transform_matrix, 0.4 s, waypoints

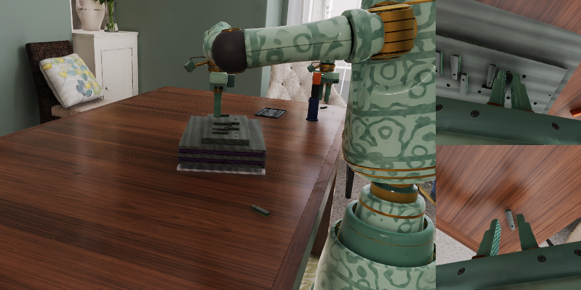R 299 -659 49, 0 1 -100, 84 -54 0, 28. L 512 93 114, 0 0 -100, 36 -93 0, 11. Base. Camera 99 1163 391, 34 -89 -31, -93 -37 4
right matrix: 0.536 0.844 0.000 0.299 0.844 -0.536 0.006 -0.659 0.005 -0.003 -1.000 0.049; gripper: 0.028
left matrix: 0.933 0.360 -0.001 0.512 0.360 -0.933 0.003 0.093 0.000 -0.004 -1.000 0.114; gripper: 0.011
base: 0.000 0.000 0.000

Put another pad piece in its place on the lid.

right matrix: 0.509 0.861 -0.001 0.299 0.861 -0.509 0.007 -0.661 0.006 -0.005 -1.000 0.017
left matrix: 0.928 0.372 -0.002 0.511 0.372 -0.928 0.004 0.093 -0.001 -0.004 -1.000 0.101; gripper: 0.000
